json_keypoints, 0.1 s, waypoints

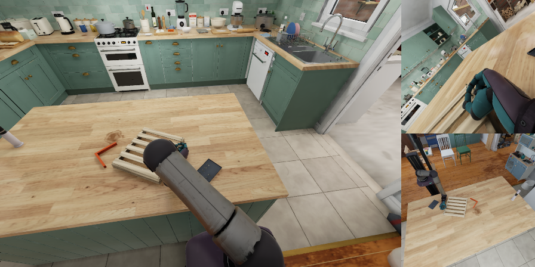R 654 203 57, 94 33 -12, 33 -94 2, 0, tips 17 37 106, 19 53 108, 6 44 69, -10 41 62, -21 40 55. Base. Camera 23 145 767, 70 -9 -71, -13 -99 0
{"arm": {"points": [541.2, 163.4, 71.5, 650.2, 212.4, 56.3, 656.9, 193.5, 56.8], "thumb": [17.3, 37.5, 105.9], "index": [19.0, 52.8, 107.8], "middle": [6.5, 43.5, 69.4], "ring": [-10.0, 41.3, 61.8], "little": [-21.3, 40.0, 55.5]}, "base": [0.0, 0.0, 0.000]}

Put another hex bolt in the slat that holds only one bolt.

{"arm": {"points": [545.4, 166.5, 70.0, 654.3, 215.4, 54.0, 661.0, 196.5, 54.5], "thumb": [17.3, 38.6, 105.2], "index": [18.9, 51.4, 106.7], "middle": [6.4, 43.6, 69.3], "ring": [-10.0, 41.4, 61.7], "little": [-21.2, 40.0, 55.4]}, "base": [-0.1, -0.2, 0.000]}
